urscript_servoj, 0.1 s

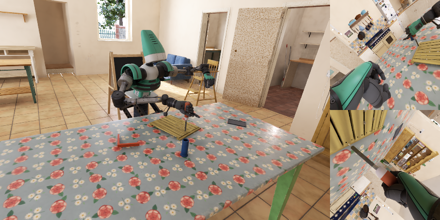R joints 65 52 -57 104 10 -31 -36, 710 -203 945, 94 -34 -8, 32 93 -17, 0, tips 33 78 94, 29 110 121, 5 34 71, -9 30 68, -21 28 66. L joints 82 76 -52 114 91 -56 1, 551 240 1008, 22 -14 -97, -79 55 -26, 3, tips 18 -34 107, 18 -60 108, 6 -43 74, -10 -40 66, -21 -39 59. Torso joints 169. Base. Camera 1310 -1151 1424, -61 69 -38, 73 68 6
servoj([1.1282, 0.9129, -0.9894, 1.8112, 0.1736, -0.5371, -0.6234]) # right
rq_move(255) # right
set_thumb([0.033, 0.078, 0.094]) # right
set_index([0.029, 0.110, 0.121]) # right
set_middle([0.005, 0.034, 0.071]) # right
set_ring([-0.009, 0.030, 0.068]) # right
set_little([-0.021, 0.028, 0.066]) # right
servoj([1.4326, 1.3254, -0.9028, 1.9811, 1.5914, -0.9861, 0.0255]) # left
rq_move(247) # left
set_thumb([0.018, -0.034, 0.107]) # left
set_index([0.018, -0.060, 0.108]) # left
set_middle([0.006, -0.043, 0.074]) # left
set_ring([-0.010, -0.040, 0.066]) # left
set_little([-0.021, -0.039, 0.059]) # left
set_torso([0.169])
set_base([0.000, 0.000, 0.0000])

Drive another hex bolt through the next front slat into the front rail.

servoj([1.1204, 0.9089, -0.9887, 1.8064, 0.1682, -0.5340, -0.6200]) # right
set_thumb([0.033, 0.082, 0.092]) # right
set_index([0.028, 0.110, 0.122]) # right
set_middle([0.005, 0.044, 0.054]) # right
set_ring([-0.010, 0.042, 0.050]) # right
set_little([-0.023, 0.040, 0.047]) # right
servoj([1.4323, 1.3266, -0.9027, 1.9821, 1.5919, -0.9855, 0.0256]) # left
rq_move(248) # left
set_index([0.018, -0.060, 0.107]) # left
set_middle([0.006, -0.044, 0.074]) # left
set_base([0.000, 0.000, 0.0001])
